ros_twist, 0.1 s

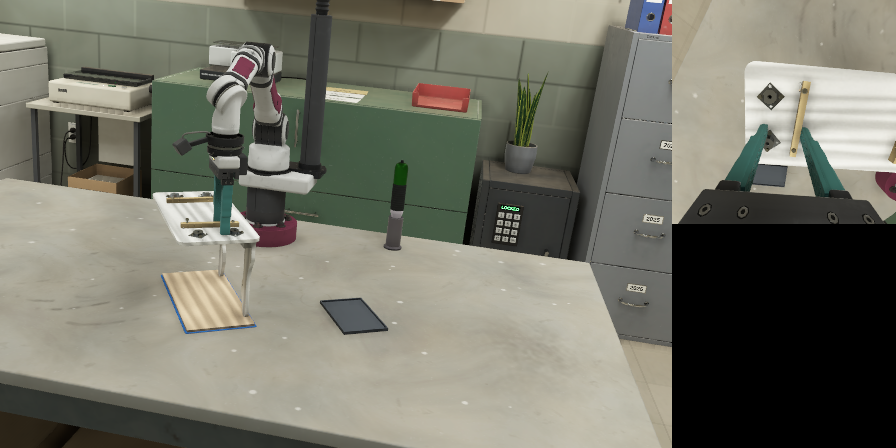R 508 50 204, 0 0 -100, -85 -53 0, 47. Camera 1778 473 669, -94 -15 -32, -19 98 9

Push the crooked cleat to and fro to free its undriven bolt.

twist: {linear: {x: 0.000, y: 0.000, z: 0.000}, angular: {x: 0.00, y: 0.00, z: 0.00}}
gripper: {position: 0.042}
